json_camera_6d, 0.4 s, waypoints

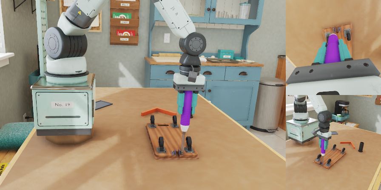R 148 51 880, -5 97 25, -99 -2 -12, 32. Camera 453, 4 -96 -26
{"arm": {"position": [0.148, 0.051, 0.880], "rotation": [0.108, 0.257, -0.961, -0.993, -0.017, -0.116], "gripper": 0.032}}

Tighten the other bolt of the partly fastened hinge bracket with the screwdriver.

{"arm": {"position": [0.145, 0.051, 0.879], "rotation": [0.107, 0.256, -0.961, -0.993, -0.018, -0.116], "gripper": 0.000}}
